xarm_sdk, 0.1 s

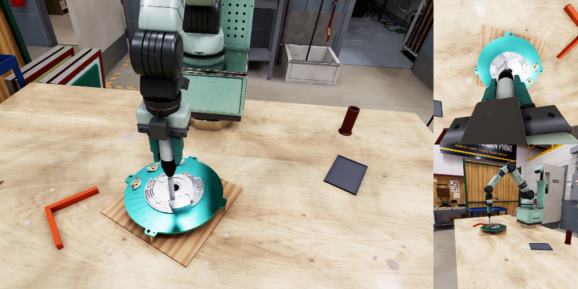R 478 -33 207, -2 -1 -100, -2 -100 1, 35. Camera 916 107 600, -78 -6 -62, -11 99 3
arm.set_servo_cartesian([477.9, -33.1, 207.0, 179.5, 1.0, -1.2])
arm.set_gripper_position(314)

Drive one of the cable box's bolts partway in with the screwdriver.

arm.set_servo_cartesian([479.7, -31.1, 206.0, 179.9, 0.6, -1.2])
arm.set_gripper_position(0)
